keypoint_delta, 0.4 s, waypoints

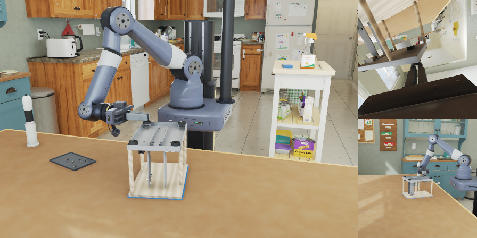R -116 304 1075, 93 0 -38, 38 0 93, 6. Base. Camera 484, 0 28 96, 100 0 0

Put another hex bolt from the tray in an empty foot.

R499501500502501507498501495 B500500500
